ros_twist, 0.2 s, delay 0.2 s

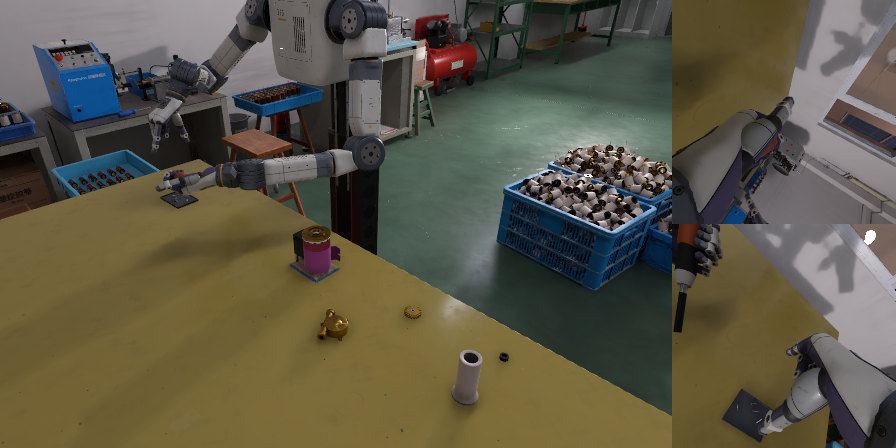R 478 -199 213, 3 1 -100, 99 15 3, 70, tips 15 -12 123, 15 103 125, 6 44 74, -10 40 66, -21 39 59. L 598 37 253, 42 -74 52, -67 13 73, 0, tips 65 -95 80, 22 -51 83, 5 -48 82, -12 -44 79, -30 -50 79. Base. Camera 1021 1150 712, -58 -64 -50, -73 68 -2

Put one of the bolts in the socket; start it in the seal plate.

right_twist: {linear: {x: 0.000, y: 0.000, z: 0.000}, angular: {x: 0.00, y: 0.00, z: 0.00}}
right_gripper: {position: 0.070}
right_thumb: {thumb_x: 0.000, thumb_y: 0.000, thumb_z: 0.000}
right_index: {index_x: 0.000, index_y: 0.000, index_z: 0.000}
right_middle: {middle_x: 0.000, middle_y: 0.000, middle_z: 0.000}
right_ring: {ring_x: 0.000, ring_y: 0.000, ring_z: 0.000}
right_little: {little_x: 0.000, little_y: 0.000, little_z: 0.000}
left_twist: {linear: {x: 0.000, y: 0.000, z: 0.000}, angular: {x: 0.00, y: 0.00, z: 0.00}}
left_gripper: {position: 0.000}
left_thumb: {thumb_x: 0.000, thumb_y: 0.000, thumb_z: 0.000}
left_index: {index_x: 0.000, index_y: 0.000, index_z: 0.000}
left_middle: {middle_x: 0.000, middle_y: 0.000, middle_z: 0.000}
left_ring: {ring_x: 0.000, ring_y: 0.000, ring_z: 0.000}
left_little: {little_x: 0.000, little_y: 0.000, little_z: 0.000}
cmd_vel: {linear: {x: 0.006, y: -0.133}, angular: {z: 0.00}}
